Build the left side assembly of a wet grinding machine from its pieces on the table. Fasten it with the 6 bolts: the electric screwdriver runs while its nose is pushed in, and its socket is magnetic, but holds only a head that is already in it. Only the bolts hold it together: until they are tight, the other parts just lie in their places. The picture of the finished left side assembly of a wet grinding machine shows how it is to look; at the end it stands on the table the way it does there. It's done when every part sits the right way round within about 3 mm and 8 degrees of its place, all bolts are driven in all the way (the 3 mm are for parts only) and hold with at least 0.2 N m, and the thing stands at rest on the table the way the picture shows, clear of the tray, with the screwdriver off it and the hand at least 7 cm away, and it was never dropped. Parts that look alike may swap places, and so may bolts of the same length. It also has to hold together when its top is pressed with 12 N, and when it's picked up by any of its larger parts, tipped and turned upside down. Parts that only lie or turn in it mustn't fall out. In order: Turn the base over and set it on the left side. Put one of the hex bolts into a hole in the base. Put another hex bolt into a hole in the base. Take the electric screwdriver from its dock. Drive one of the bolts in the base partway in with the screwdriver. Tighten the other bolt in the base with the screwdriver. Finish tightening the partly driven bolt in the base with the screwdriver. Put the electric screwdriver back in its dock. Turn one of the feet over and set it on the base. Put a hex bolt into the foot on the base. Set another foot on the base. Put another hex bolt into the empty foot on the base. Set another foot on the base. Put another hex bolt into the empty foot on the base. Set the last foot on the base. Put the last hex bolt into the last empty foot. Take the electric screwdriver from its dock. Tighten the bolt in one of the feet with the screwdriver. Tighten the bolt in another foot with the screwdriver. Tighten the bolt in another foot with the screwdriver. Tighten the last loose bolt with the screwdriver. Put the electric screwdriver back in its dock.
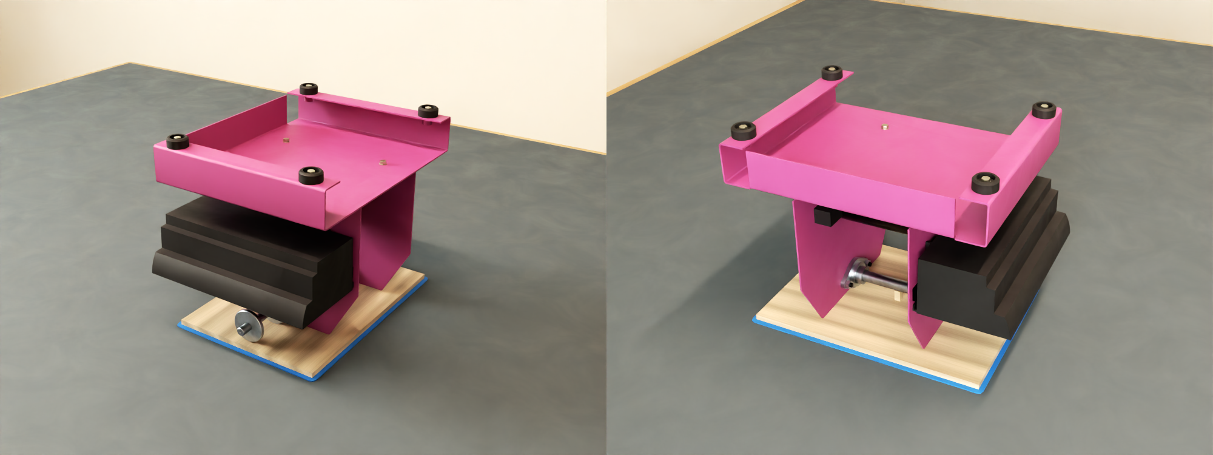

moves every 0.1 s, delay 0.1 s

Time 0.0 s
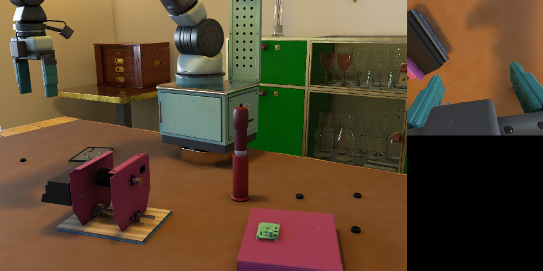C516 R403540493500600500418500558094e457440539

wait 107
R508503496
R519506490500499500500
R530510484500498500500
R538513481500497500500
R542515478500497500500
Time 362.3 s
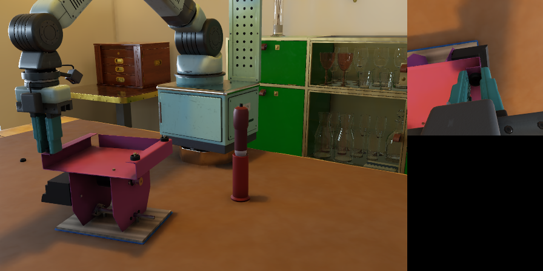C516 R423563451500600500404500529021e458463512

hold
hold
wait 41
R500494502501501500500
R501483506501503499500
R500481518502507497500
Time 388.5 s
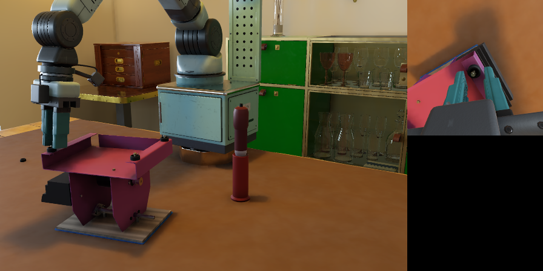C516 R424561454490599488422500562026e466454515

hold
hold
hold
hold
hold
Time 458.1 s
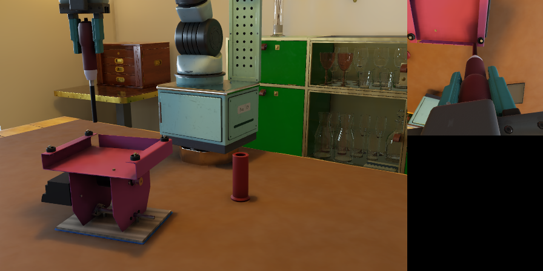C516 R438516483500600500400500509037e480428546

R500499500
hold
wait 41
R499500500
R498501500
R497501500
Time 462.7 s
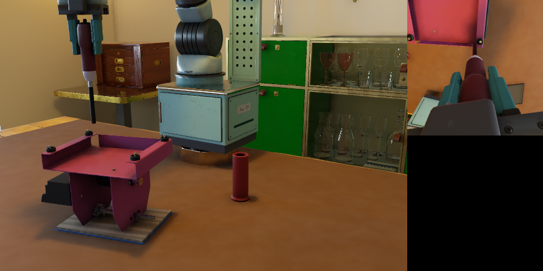C516 R438517483500600500400500509037e479428546

R495502501
R495502501
R495502501
R495501500
R495502501
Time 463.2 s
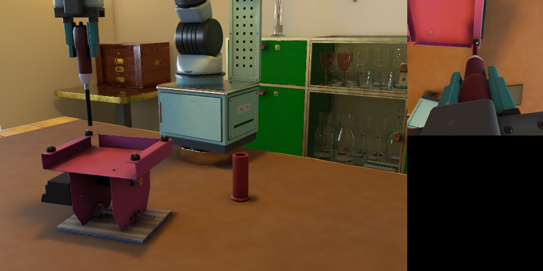C516 R435518483500600500400500509037e478428545

R496502501
R498503501
R499503500
R500503500
R500502500
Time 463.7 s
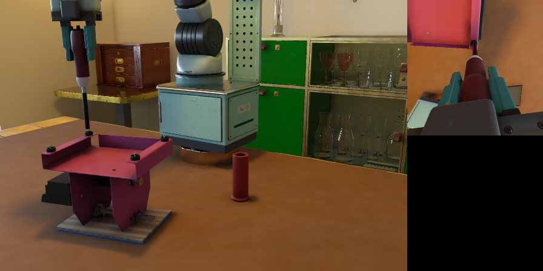C516 R434520483500600500400500509037e477429544

R500501499
R500501499
R500501499
R500499500
hold
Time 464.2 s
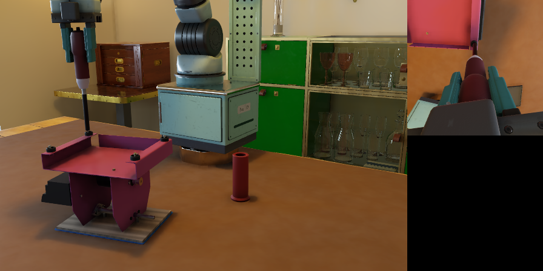C516 R434521483500600500400500509037e477429544

hold
hold
hold
hold
hold
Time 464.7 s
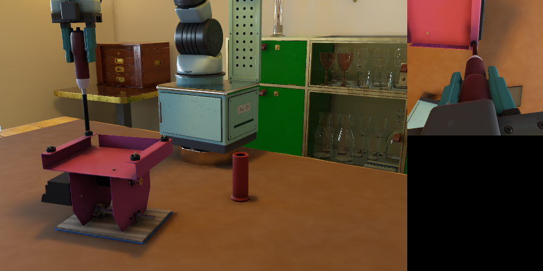C516 R434521483500600500400500509037e477429544

hold
R500500499
R499501499
R496501498501500498500
R492501497502500495500
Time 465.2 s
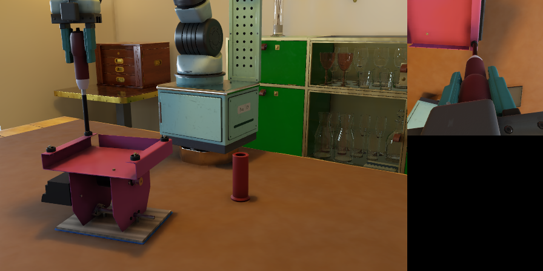C516 R433521483500600500400500508037e477429544

R491502496503500494500
R492501496502500495500
R493501497501500496500
R493501497501500496500
hold
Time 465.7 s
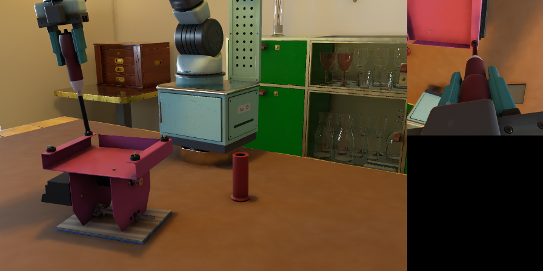C516 R429522481511599505401511509037e470434538

R499500499500500500500
hold
hold
hold
hold
hold
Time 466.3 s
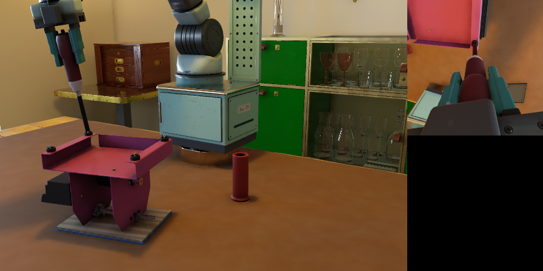C516 R429522481513599506401512509037e468435537

hold
R503499501498500503500
R508499504497500506500
R511500505496500508500
R511500505496500509500
R507500503497500506500
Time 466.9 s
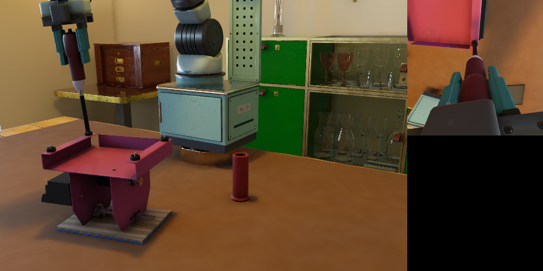C516 R431522482505600503400505508037e473432541

hold
hold
R501500500
hold
hold
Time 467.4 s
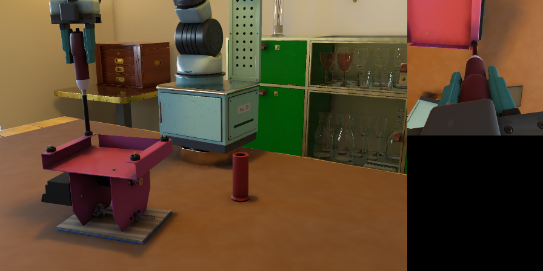C516 R433521483501600500400501508037e476429543

hold
hold
Re497500503
hold
hold
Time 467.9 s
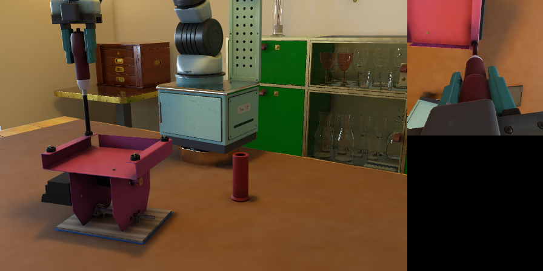C516 R434521483500600500400500508037e476429544

R500500498
R500500499
R500500501
hold
R499500499
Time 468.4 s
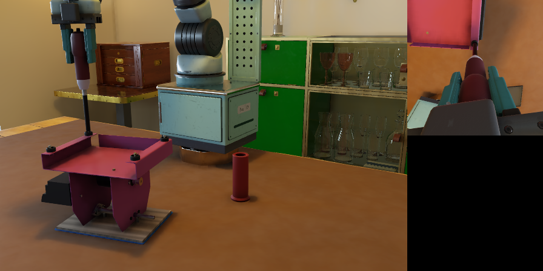C516 R434521483500600500400500508037e476429544

hold
R501499500
hold
R499500501
R498500500
